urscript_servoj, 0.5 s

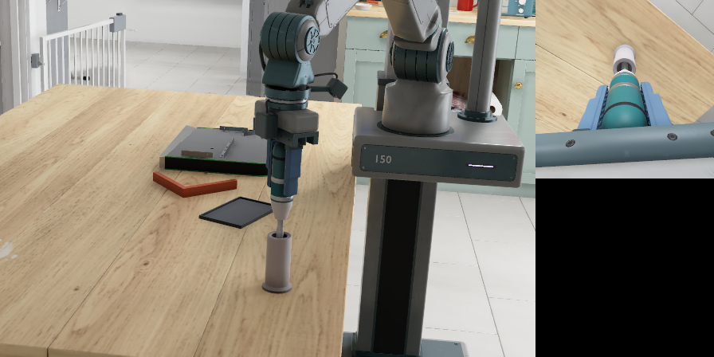R joints 16 50 -11 66 9 65 25, 658 -240 175, -1 0 -100, 79 61 0, 36. Torso joints 506. Base. Camera 1964 -152 581, -95 -8 -29, -10 99 4
servoj([0.2834, 0.8687, -0.1855, 1.1538, 0.1553, 1.1334, 0.4392])
rq_move(171)
set_torso([0.506])
set_base([0.000, 0.000, 0.0000])

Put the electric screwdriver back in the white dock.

servoj([0.2845, 0.9069, -0.1800, 1.1888, 0.1624, 1.0581, 0.4343])
rq_move(195)
set_base([0.000, 0.000, 0.0002])
